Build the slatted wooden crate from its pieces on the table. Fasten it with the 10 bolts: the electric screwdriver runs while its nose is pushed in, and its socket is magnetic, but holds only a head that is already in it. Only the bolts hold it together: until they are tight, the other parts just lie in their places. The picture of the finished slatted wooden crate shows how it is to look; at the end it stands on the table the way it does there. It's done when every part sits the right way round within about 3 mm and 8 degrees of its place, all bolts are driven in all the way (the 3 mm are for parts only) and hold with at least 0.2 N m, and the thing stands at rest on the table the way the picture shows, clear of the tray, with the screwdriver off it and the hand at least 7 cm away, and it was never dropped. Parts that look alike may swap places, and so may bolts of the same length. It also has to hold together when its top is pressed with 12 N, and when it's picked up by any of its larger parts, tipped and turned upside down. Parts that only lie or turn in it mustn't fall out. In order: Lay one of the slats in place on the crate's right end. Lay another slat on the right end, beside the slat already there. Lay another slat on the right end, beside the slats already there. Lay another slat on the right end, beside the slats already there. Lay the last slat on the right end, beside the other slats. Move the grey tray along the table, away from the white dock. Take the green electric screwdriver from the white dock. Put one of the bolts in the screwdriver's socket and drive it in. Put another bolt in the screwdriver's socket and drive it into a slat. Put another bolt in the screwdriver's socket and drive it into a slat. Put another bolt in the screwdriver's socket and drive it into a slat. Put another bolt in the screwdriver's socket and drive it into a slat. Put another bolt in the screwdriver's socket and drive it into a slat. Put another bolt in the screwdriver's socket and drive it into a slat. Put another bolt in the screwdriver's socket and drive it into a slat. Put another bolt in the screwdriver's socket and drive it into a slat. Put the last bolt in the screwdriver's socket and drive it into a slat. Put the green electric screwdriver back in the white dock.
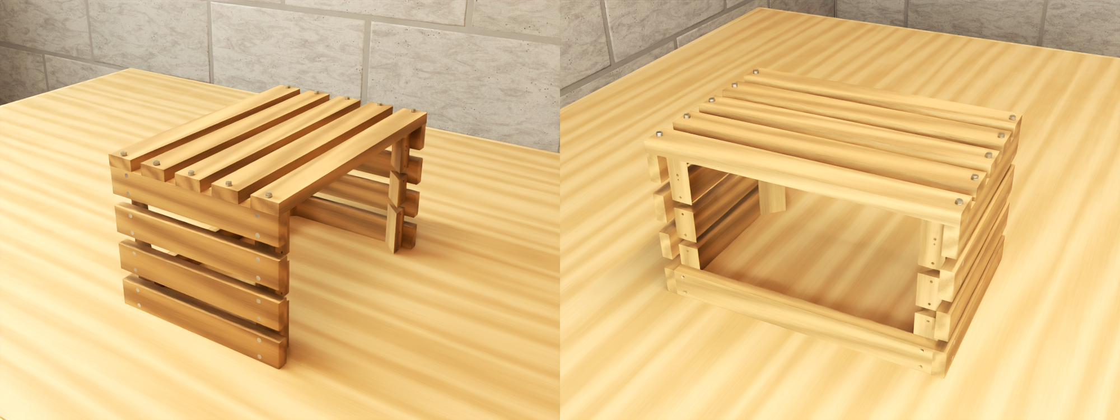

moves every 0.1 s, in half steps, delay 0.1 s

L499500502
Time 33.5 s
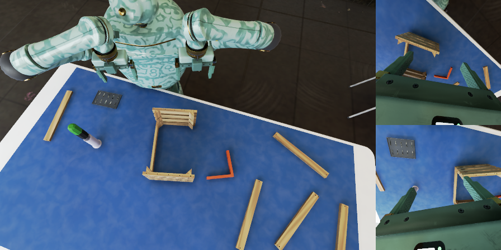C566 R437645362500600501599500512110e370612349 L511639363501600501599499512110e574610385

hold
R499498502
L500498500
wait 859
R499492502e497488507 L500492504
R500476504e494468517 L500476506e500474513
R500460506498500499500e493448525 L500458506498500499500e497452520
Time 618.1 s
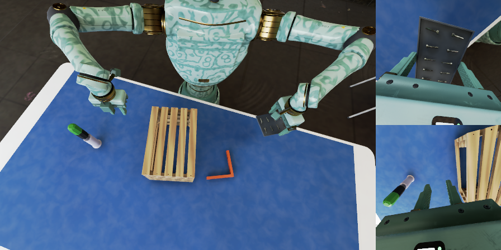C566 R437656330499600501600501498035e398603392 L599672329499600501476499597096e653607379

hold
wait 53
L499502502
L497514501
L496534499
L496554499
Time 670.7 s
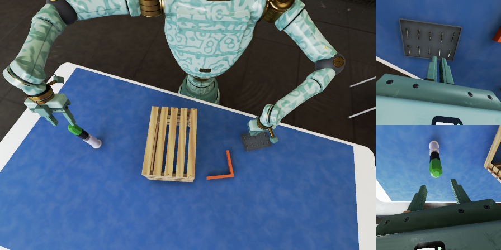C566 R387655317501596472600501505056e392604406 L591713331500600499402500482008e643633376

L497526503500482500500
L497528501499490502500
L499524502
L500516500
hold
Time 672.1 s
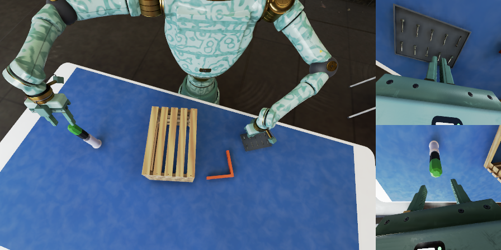C566 R387655317501596472600501505056e392604406 L590720331499600499405499470008e641637376

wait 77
R500508500 L500502500
R501520498 L500506500
R499534497 L500510500499500497500
R497548497 L498514499
R499558497 L498514499
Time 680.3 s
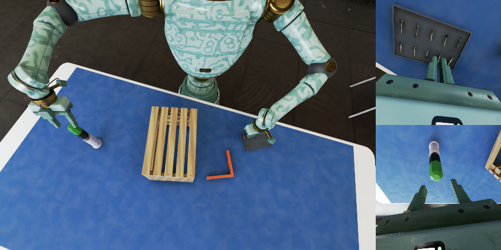C566 R387663316501596472600501505056e392606405 L590722331500600499404500470008e640638376

R500562500e502508494 L500512500
R499560502497500501500 L502510501
R499554502 L501506503500498500492
R501546503 L499502502
R502534501
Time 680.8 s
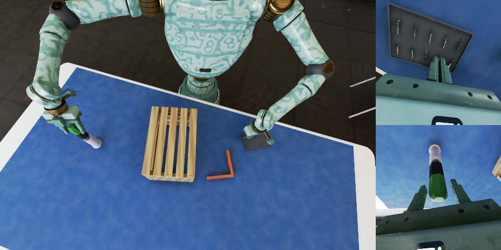C566 R387678316501596472600501505056e393609403 L590724331500600499405500469002e639639376

R502520501
R500510500
hold
hold
R500498500500500500460
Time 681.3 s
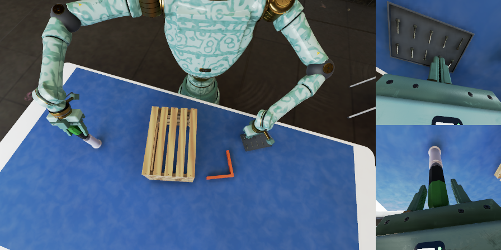C566 R387681316501596471600501505056e393610402 L590724331500600499405500469001e639639376

R500498500500500500460
R500498500500500500460
R500498500500500500490
R500498500500500500490
R500500500500500500490 L500500500
L502496501
L502484501500502500500
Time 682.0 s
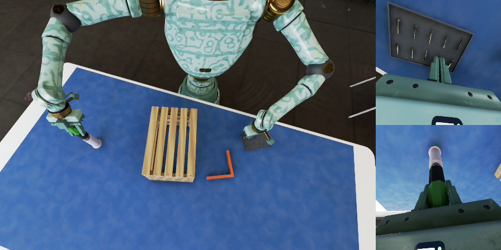C566 R387681316501596472600501505034e393610402 L590724331500600499405500469001e639639376

L500470500
L498464499498508499500
L499466497492518499500
L500470496488526498500
L501472492486532497500
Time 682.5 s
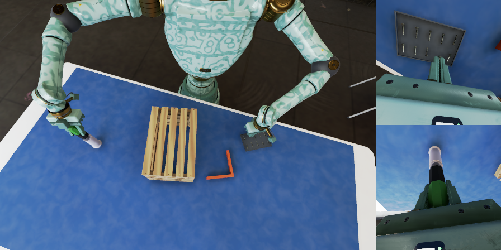C566 R387681316501596472600501505034e393610402 L590716331500600493402499481001e642634376

L499474491485534499500
L496474492485534501500
L496474492485534501500
L496474492485534501500
L496474492484534503500
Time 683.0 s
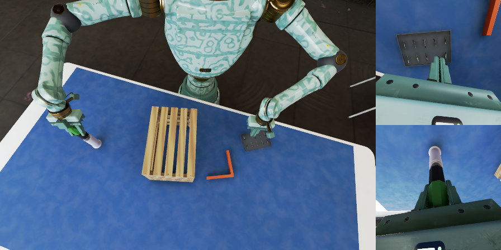C566 R387681316501596472600501505034e393610402 L589709328497598481401499511001e646631378

L496474492485534505500
L495474492485534505500
L494472493485534505500
L493472495487534506500
L494474493486534508500
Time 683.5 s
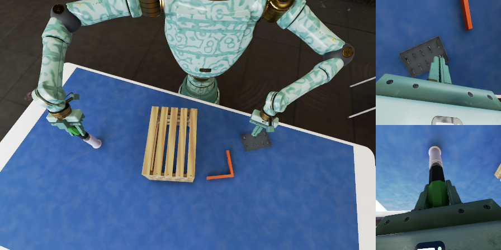C566 R387681316501596472600501505034e393610402 L587701326484594470410499544001e652626384

L494474493486536510500
L493472495488536510500
L493472495488534510500
L495472496489534511500
L493472495489534511500
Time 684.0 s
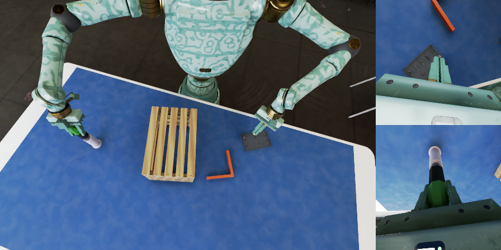C566 R387681316501596472600501505034e393610402 L584694325465588468430498571001e656622389

L493472497491534514500
L493472497491534514500
L494472498491534514500e506484507
L494472500493534514500
L494472500494536515500
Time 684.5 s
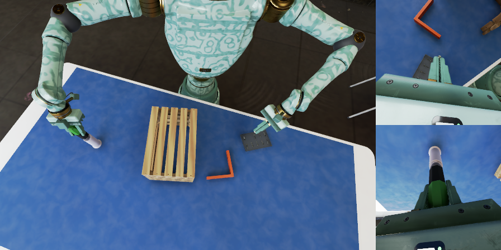C566 R387681316501596472600501505034e393610402 L582686325446580475456498590001e658619392

L493472502494536515500
L491472501494536515500
L493476502495530513500
L495482502498522510500
L497488501500514506500
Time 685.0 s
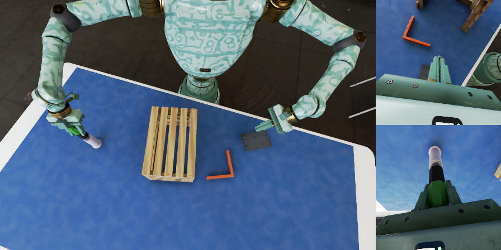C566 R387681316501596472600501505034e393610402 L581679326431572489483498598001e657619391

hold
hold
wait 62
R502496501
R501486503
R499468502
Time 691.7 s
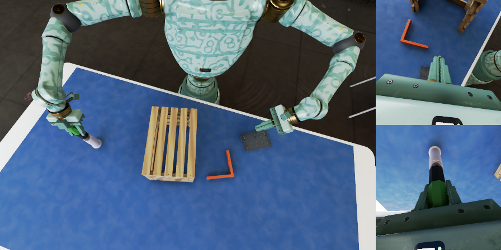C566 R387681316500596472600501505034e393610402 L581679326430571491485498599001e657619390

R500442500
R502428501
R504422501
R502420501
R504420500
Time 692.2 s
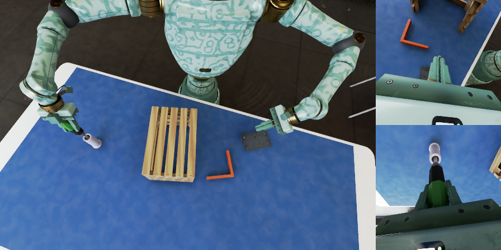C566 R387667316501596472600501505034e392606405 L581679326430571491485498599001e657619390

R513422500
R534432500501502496500
R557446502503504493500
R580458502503506491500e503482491
R595466503506506489500
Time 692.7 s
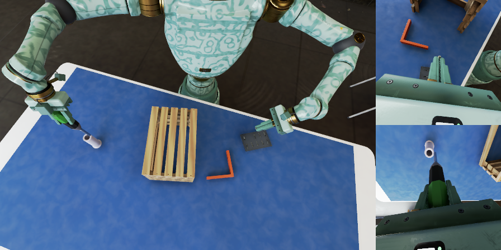C566 R396649316503596473600498503034e393602404 L581679326430571491485498599001e657619390

R604468502506506489500
R607470504507508488500
R607468504507508488500
R607468504507506488500
R607466504505506487500e517476466
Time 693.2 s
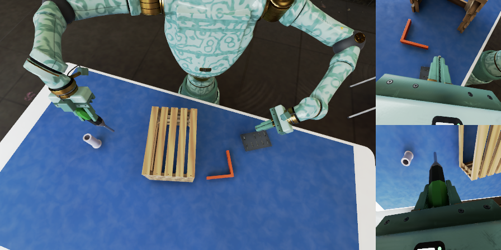C566 R423641317511597478599488496034e396598397 L581679326430571491485498599001e657619390

R607466504505508487500
R606470503507508488500
R606476503507506488500
R606482503505506487500
R606488503505508487500
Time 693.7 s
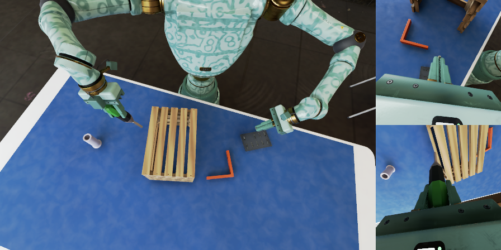C566 R451635317520596482597477488034e402593387 L581679326430571491485498599001e656619390

R607494504506508485500e532484459
R609500504504508484500 Le502506501
R610502503503508486500e539490457
R610502503505506487500
R611498501503506486500 L500496500
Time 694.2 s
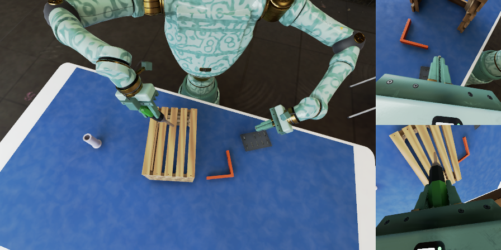C566 R477635317530594484592468480034e410591377 L581679326430571491485498599001e657620390

R608500502503508486500
R606500503504508484500
R606500503504508484500
R608500502503508486500
R608498502503508486500
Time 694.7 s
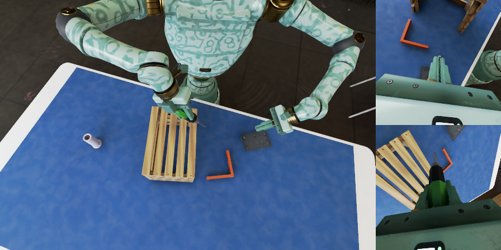C566 R509637317541590485585457472034e427589363 L581679326430571491485498599001e657619390

R607500504501508485500
R606500503501506485500
R604502502501506485500
R595506503501506485500
R578512503502506490500
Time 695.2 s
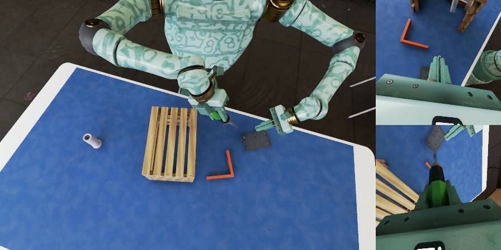C566 R537638317550585483578448465034e445591354 L581679326430571491485498599001e657619390

R556514504500504494500e543504488
R533514504
R515508501499500497500
R504502500
hold
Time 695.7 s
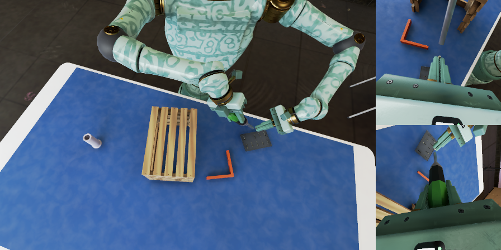C566 R548642317552583482575445463034e452592352 L581679326430571491485498599001e657620390

hold
hold
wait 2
R497496501501500498500
hold
hold
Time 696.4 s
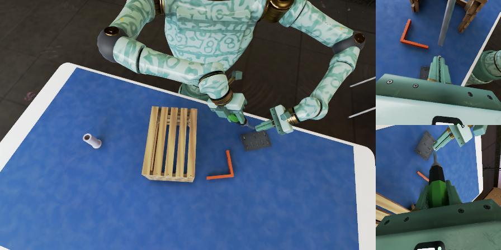C566 R548642317553583483575445463034e452592352 L581679326430571491485498599001e657620390

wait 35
R501498503
R507502505
R511504506
R512506509
R512506509
R510506508
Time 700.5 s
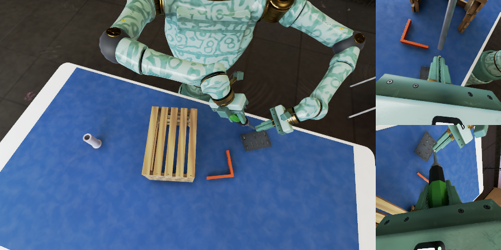C566 R550644318553583483575445463034e454593352 L581679326430571491485498599001e657620390

R509504503 L499496502
R506504500
R504502500
R503498503
R502496507
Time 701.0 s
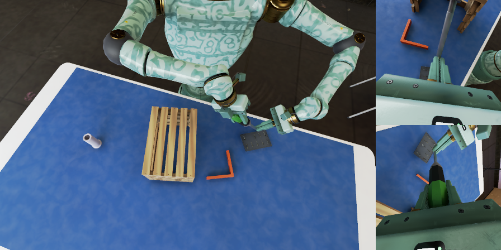C566 R552646318553583483575445463034e456594351 L581679326430571491485498599001e657620390

R504496508 L499498502
hold
R499500502
R496502499
R494502498
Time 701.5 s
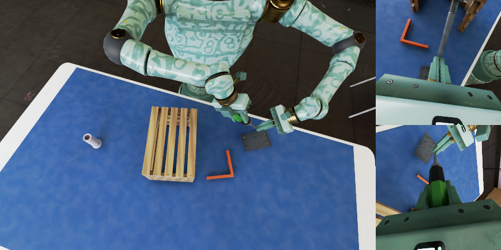C566 R553646319553583483575445463034e456594351 L581679326430571491485498599001e657620390

hold
R500498500
R504494501
R507492503
hold
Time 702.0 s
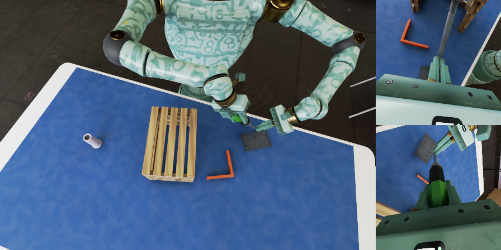C566 R553646319553583483575445463034e456594351 L581679326430571491485498599001e657620390

R501498503
R495502502
R492502504
R495502502496496499500
R502496501487486500500
